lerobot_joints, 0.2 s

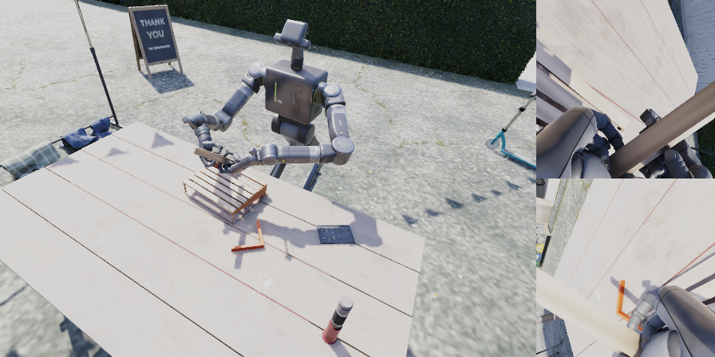R joints 52 12 -23 80 67 -69 96, 613 12 257, 0 100 -1, 66 -1 -75, 16, tips 17 25 106, 17 68 107, 6 45 63, -10 43 56, -22 42 51. L joints 71 37 -76 90 95 -27 107, 577 -14 223, 3 -100 4, -67 1 74, 11, tips 18 -28 106, 18 -64 108, 6 -45 63, -10 -43 56, -22 -42 51. Torso joints 272. Base. Camera 1281 682 948, -64 -41 -65, -57 82 5
{"right_j1.pos": 51.7, "right_j2.pos": 11.5, "right_j3.pos": -22.9, "right_j4.pos": 79.8, "right_j5.pos": 66.5, "right_j6.pos": -69.3, "right_j7.pos": 96.0, "right_grip.pos": 17, "right_thumb_x.pos": 16.7, "right_thumb_y.pos": 25.3, "right_thumb_z.pos": 106.3, "right_index_x.pos": 17.4, "right_index_y.pos": 68.2, "right_index_z.pos": 107.1, "right_middle_x.pos": 6.3, "right_middle_y.pos": 45.1, "right_middle_z.pos": 62.6, "right_ring_x.pos": -10.5, "right_ring_y.pos": 42.7, "right_ring_z.pos": 56.0, "right_little_x.pos": -21.9, "right_little_y.pos": 42.2, "right_little_z.pos": 51.0, "left_j1.pos": 71.3, "left_j2.pos": 36.6, "left_j3.pos": -76.3, "left_j4.pos": 89.7, "left_j5.pos": 95.1, "left_j6.pos": -26.9, "left_j7.pos": 107.3, "left_grip.pos": 12, "left_thumb_x.pos": 17.7, "left_thumb_y.pos": -28.5, "left_thumb_z.pos": 106.4, "left_index_x.pos": 18.4, "left_index_y.pos": -64.5, "left_index_z.pos": 107.8, "left_middle_x.pos": 6.3, "left_middle_y.pos": -44.7, "left_middle_z.pos": 62.9, "left_ring_x.pos": -10.4, "left_ring_y.pos": -43.0, "left_ring_z.pos": 55.8, "left_little_x.pos": -21.7, "left_little_y.pos": -41.7, "left_little_z.pos": 51.0, "t1.pos": 271.5, "forward.pos": 0.0, "left.pos": 0.0, "turn_left.pos": 0.0}

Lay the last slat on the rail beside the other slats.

{"right_j1.pos": 51.7, "right_j2.pos": 11.5, "right_j3.pos": -22.9, "right_j4.pos": 79.8, "right_j5.pos": 66.5, "right_j6.pos": -69.3, "right_j7.pos": 96.0, "right_grip.pos": 25, "right_thumb_x.pos": 15.7, "right_thumb_y.pos": 19.5, "right_thumb_z.pos": 106.3, "right_index_x.pos": 16.4, "right_index_y.pos": 74.0, "right_index_z.pos": 107.1, "right_middle_x.pos": 6.3, "right_middle_y.pos": 43.6, "right_middle_z.pos": 68.1, "right_ring_x.pos": -10.0, "right_ring_y.pos": 40.2, "right_ring_z.pos": 59.0, "right_little_x.pos": -21.4, "right_little_y.pos": 40.7, "right_little_z.pos": 54.0, "left_j1.pos": 71.3, "left_j2.pos": 36.6, "left_j3.pos": -76.3, "left_j4.pos": 89.7, "left_j5.pos": 95.1, "left_j6.pos": -26.9, "left_j7.pos": 107.3, "left_grip.pos": 0, "left_thumb_x.pos": 17.9, "left_thumb_y.pos": -35.8, "left_thumb_z.pos": 102.8, "left_index_x.pos": 18.9, "left_index_y.pos": -55.9, "left_index_z.pos": 103.7, "left_middle_x.pos": 6.3, "left_middle_y.pos": -44.8, "left_middle_z.pos": 62.8, "left_ring_x.pos": -10.7, "left_ring_y.pos": -43.3, "left_ring_z.pos": 55.5, "left_little_x.pos": -21.3, "left_little_y.pos": -41.7, "left_little_z.pos": 51.0, "t1.pos": 271.5, "forward.pos": 0.1, "left.pos": 0.2, "turn_left.pos": 0.0}
